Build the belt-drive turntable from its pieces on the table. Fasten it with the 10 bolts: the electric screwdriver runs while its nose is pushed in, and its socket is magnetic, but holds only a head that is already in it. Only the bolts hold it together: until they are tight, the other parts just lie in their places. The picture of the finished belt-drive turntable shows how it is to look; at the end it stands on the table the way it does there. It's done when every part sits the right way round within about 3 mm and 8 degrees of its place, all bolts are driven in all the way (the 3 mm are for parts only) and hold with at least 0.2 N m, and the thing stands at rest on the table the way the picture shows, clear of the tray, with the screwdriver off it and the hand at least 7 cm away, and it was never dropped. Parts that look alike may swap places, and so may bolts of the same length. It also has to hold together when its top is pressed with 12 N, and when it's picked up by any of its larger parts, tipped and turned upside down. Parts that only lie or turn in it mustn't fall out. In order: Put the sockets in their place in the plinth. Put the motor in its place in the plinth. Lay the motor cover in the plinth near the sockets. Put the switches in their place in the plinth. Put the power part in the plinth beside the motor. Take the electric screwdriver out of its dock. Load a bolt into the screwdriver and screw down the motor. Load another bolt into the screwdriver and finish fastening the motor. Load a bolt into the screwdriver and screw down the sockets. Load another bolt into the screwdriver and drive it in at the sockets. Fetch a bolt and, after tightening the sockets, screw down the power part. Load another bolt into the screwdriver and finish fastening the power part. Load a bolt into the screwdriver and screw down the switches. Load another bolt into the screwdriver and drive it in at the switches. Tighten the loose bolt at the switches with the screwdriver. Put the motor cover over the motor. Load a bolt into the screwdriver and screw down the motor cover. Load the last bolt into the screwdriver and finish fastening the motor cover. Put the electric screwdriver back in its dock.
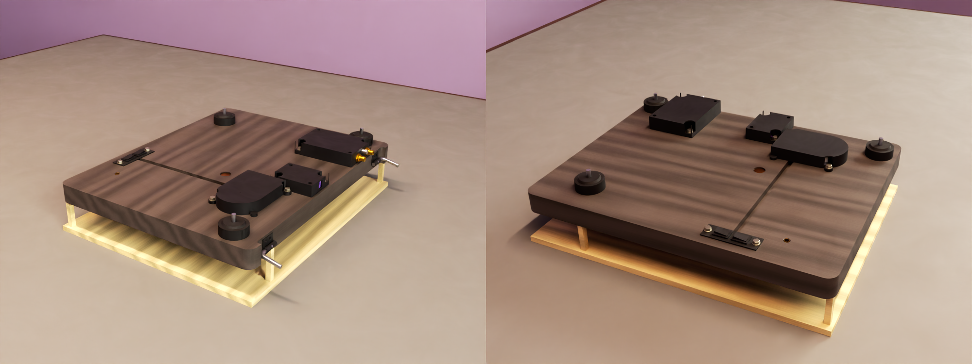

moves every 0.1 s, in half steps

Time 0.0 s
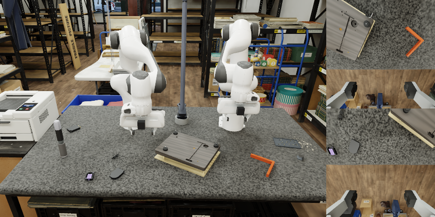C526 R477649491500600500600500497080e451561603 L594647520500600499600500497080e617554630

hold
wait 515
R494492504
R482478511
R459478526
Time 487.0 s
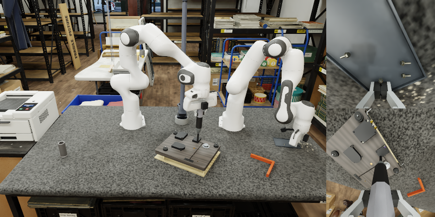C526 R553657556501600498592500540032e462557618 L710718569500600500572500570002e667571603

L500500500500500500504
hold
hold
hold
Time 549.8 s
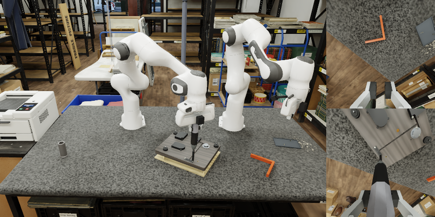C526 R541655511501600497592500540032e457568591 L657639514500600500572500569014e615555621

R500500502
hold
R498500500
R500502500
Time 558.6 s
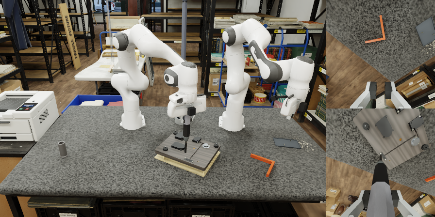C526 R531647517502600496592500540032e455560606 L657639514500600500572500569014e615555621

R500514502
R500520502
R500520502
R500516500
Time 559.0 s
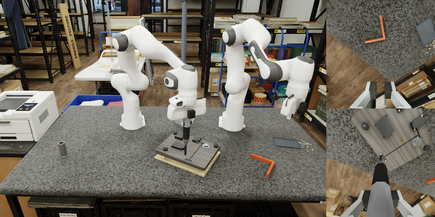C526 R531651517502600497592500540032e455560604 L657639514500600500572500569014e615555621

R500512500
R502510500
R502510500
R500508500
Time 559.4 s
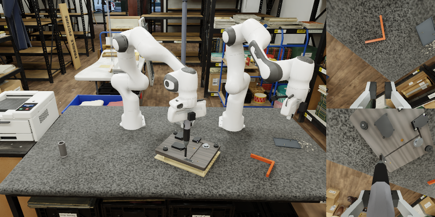C526 R531654517502600497592500540032e455561603 L657639514500600500572500569014e615555621

R498504500
R500504500
R498504500
R498502500
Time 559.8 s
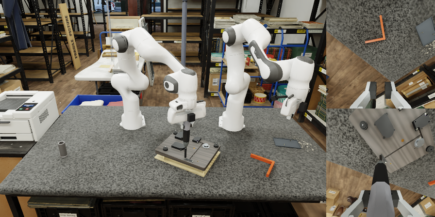C526 R531655517502600497592500540032e455561602 L657639514500600500572500569014e615555621

R500500498
R500500498
R500502500
R500500502
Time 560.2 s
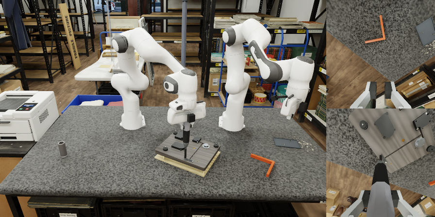C526 R531656517502600496592500540032e455562602 L657639514500600500572500569014e615555621

hold
hold
hold
hold
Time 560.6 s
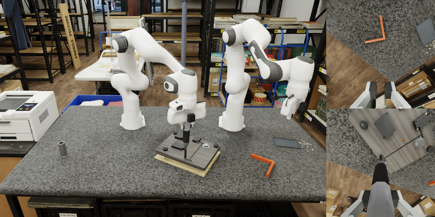C526 R531656517502600496592500540032e455561602 L657639514500600500572500569014e615555621

hold
hold
hold
hold
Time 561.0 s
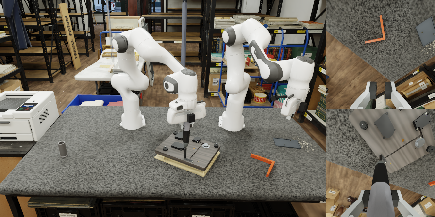C526 R531656517502600496592500540032e455561602 L657639514500600500572500569014e615555621

R502500500
R502500502
hold
hold
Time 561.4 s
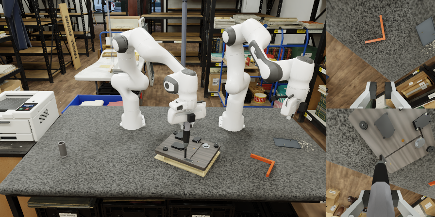C526 R531656517501600496592500540032e455562602 L657639514500600500572500569014e615555621

R500500502
hold
hold
hold
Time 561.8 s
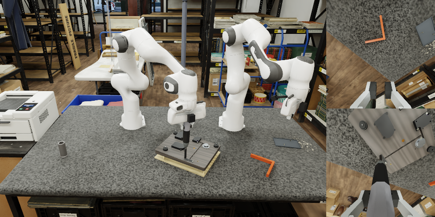C526 R531656517501600496592500540032e455561602 L657639514500600500572500569014e615555621

hold
R500500498
R498506498
R498510498
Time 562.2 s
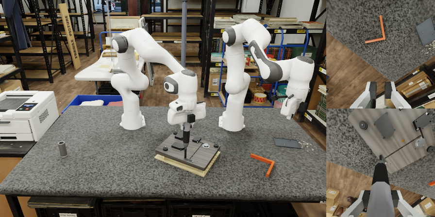C526 R531657517502600496592500540032e455562601 L657639514500600500572500569014e615555621

R498510500
R500510500
hold
hold
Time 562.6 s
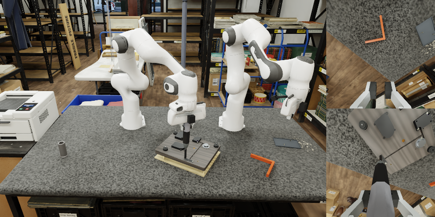C526 R531657517501600497592500540032e455562601 L657639514500600500572500569014e615555621

hold
hold
hold
hold
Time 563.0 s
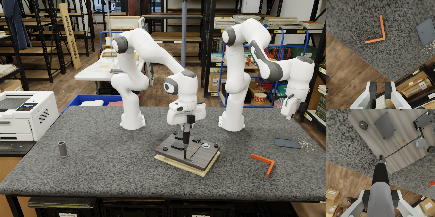C526 R531657517501600497592500540032e455562601 L657639514500600500572500569014e615555621

R500508500
hold
hold
R500508502
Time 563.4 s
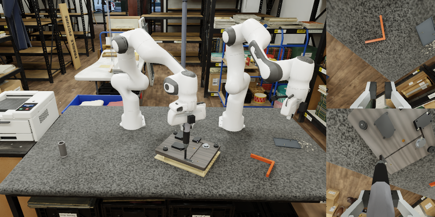C526 R531657517501600497592500540032e455562600 L657639514500600500572500569014e615555621

hold
hold
hold
hold
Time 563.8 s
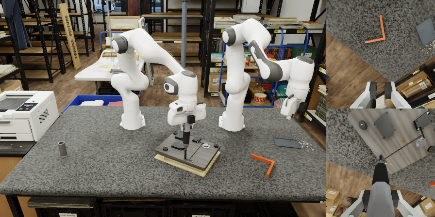C526 R531658517501600497592500540032e455562601 L657639514500600500572500569014e615555621

hold
hold
hold
hold
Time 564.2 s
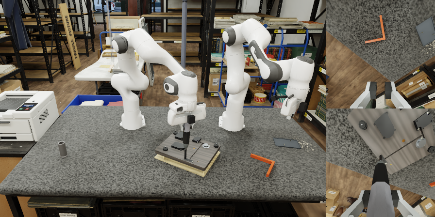C526 R531658517501600497592500540032e455562601 L657639514500600500572500569014e615555621

hold
hold
hold
hold
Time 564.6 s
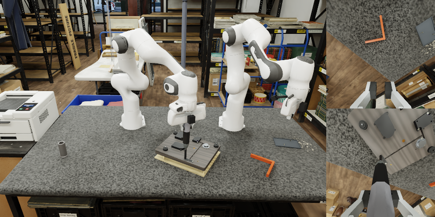C526 R531658517501600497592500540032e455562601 L657639514500600500572500569014e615555621

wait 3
R498508500
hold
hold
R500508502
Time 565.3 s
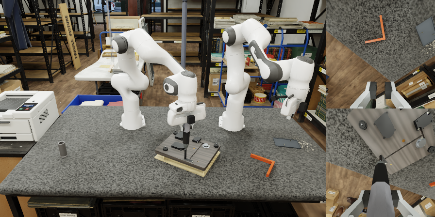C526 R531658517502600497592500540032e455562600 L657639514500600500572500569014e615555621

hold
hold
hold
hold
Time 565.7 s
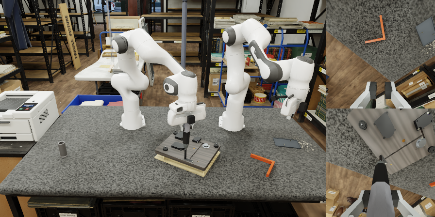C526 R531658517502600497592500540032e455562601 L657639514500600500572500569014e615555621

hold
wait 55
R500498502 L494492500
R500482502 L484480503
R500458500 L458482510
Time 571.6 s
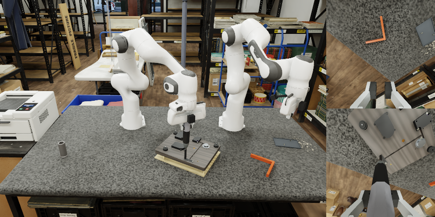C526 R531657517502600496592500540032e455562602 L655637514500600500572500569014e614555622

R502430498 L429502517500498500500
R498408496 L407522522500496500500
R490402498 L405532525500496500500e455508532
R474404495 L407534524500494500500
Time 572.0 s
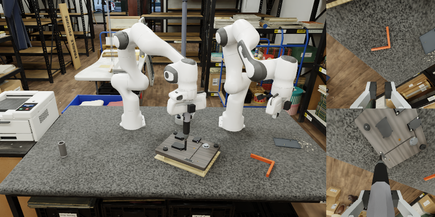C526 R530640517502600497592500540032e456559609 L638640518500600499571500571014e606556629

R456412492 L407536524500494500500
R435428485 L405536525500494500540
R421444482 L399538525500496500540
R407462480 L399538523500496500540e477510523
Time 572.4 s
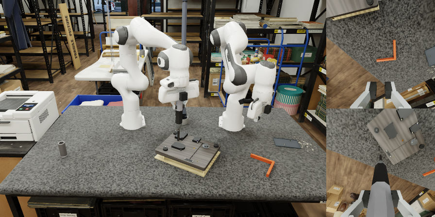C526 R520626515502600496592500540032e456556618 L621647523500600500567500574014e600558635

R399474483 L403538523500494500540
R395486481 L405536521500494502539
R395492477 L405536523500496502500
R395498475 L405536523500496500500
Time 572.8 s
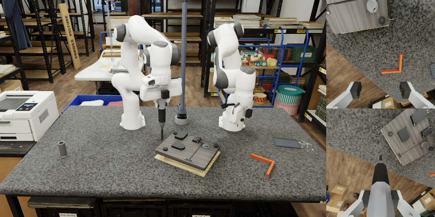C526 R497622510502600497592499540032e455555624 L598656528500600499564500577068e597559638

R397498477 L405538523500494500500e488504501
R405498480 L405538523500494502500
R415496482 L407534522500496502500
R431496485 L407534522500496502500
